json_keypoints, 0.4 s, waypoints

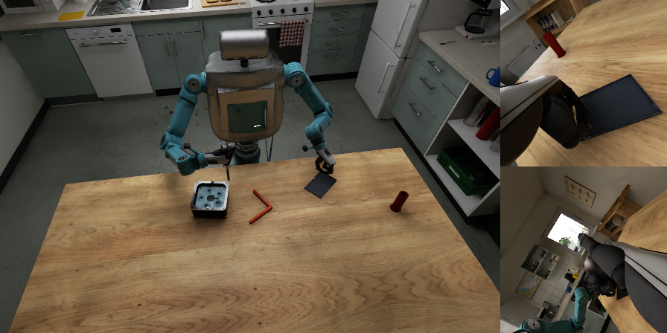R 448 -88 1095, -63 73 28, 74 67 -7, 0, tips 66 95 79, 21 31 68, 5 32 59. L 424 333 797, 11 -17 -98, -61 -79 7, 0, tips 18 -41 106, 19 -54 108, 7 -45 63. Base. Camera 1310 -114 1902, -66 7 -75, 13 99 -3
{"right": {"points": [523.6, -174.7, 1061.5, 440.6, -94.4, 1095.6, 455.4, -81.0, 1094.2], "thumb": [66.0, 95.5, 79.0], "index": [21.2, 30.9, 68.2], "middle": [4.7, 31.6, 59.1]}, "left": {"points": [410.7, 353.8, 914.3, 418.1, 325.5, 797.5, 430.3, 341.3, 796.2], "thumb": [17.7, -41.4, 105.8], "index": [18.9, -53.7, 107.5], "middle": [6.7, -44.7, 63.1]}, "base": [0.0, 0.0, 0.000]}

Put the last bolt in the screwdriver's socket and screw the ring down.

{"right": {"points": [523.4, -174.7, 1062.5, 440.3, -94.3, 1096.0, 455.1, -80.9, 1094.6], "thumb": [63.8, 95.9, 79.5], "index": [21.7, 32.2, 64.4], "middle": [5.6, 34.7, 57.3]}, "left": {"points": [412.1, 353.1, 915.4, 418.5, 322.5, 799.0, 430.8, 338.2, 797.3], "thumb": [20.7, -57.1, 95.4], "index": [22.3, -39.0, 97.2], "middle": [6.6, -44.7, 63.0]}, "base": [0.2, -0.1, 0.000]}
